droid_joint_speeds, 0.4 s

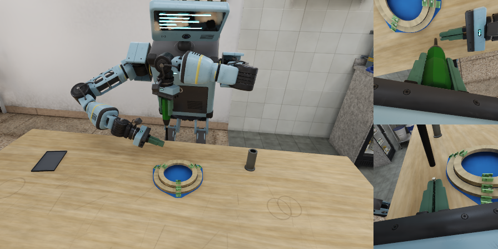R joints 80 56 -83 115 -48 28 -81, 400 -65 73, 0 94 -33, 100 0 0, 2. L joints 128 8 -83 100 101 -97 66, 404 -38 246, -1 0 -100, -46 -89 0, 33. Torso joints 385. Base. Camera 1271 146 656, -88 -9 -47, -12 99 2

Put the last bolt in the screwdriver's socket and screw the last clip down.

[0.04, -0.10, -0.06, 0.00, -0.09, -0.09, 0.11, 1.00, 0.00, 0.00, 0.00, 0.00, 0.00, 0.00, 0.00, 1.00, 0.001, 0.000, 0.000, 0.000]
